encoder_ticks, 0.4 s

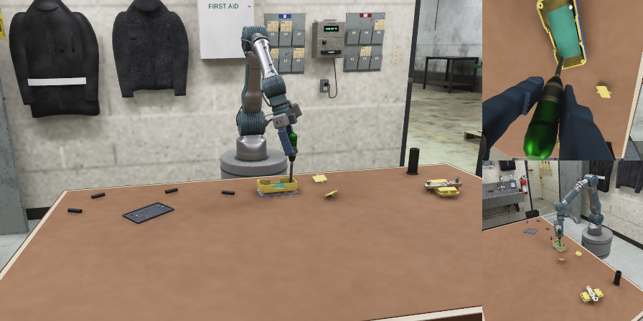R joints -31 10 114 20 49 -70, 414 304 165, 0 30 -95, -100 2 0, 30. Torso joints 17. Base. Camera 1810 648 550, -89 -35 -28, -36 93 -2
1693,2160,3340,2272,2602,1252,30,17,0,0,2048

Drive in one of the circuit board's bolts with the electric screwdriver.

1692,2162,3346,2274,2593,1250,0,17,0,0,2048
